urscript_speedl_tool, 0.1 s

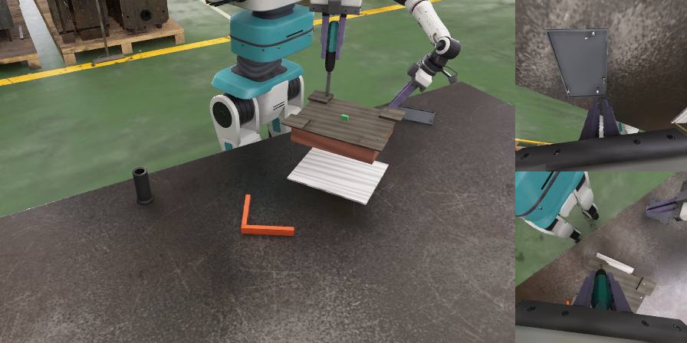R 202 480 1202, 1 100 2, 97 0 -25, 27. L 476 758 1424, -48 87 15, -29 0 -96, 8. Base. Camera 802, 0 59 81, 100 0 0

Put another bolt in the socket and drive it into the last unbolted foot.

speedl(in_tool([0.000, 0.000, 0.000, 0.00, 0.00, 0.00]), a=5) # right
rq_move(255) # right
speedl(in_tool([0.000, 0.000, 0.000, 0.00, 0.00, 0.00]), a=5) # left
rq_move(237) # left
set_base([0.000, 0.000, 0.00])
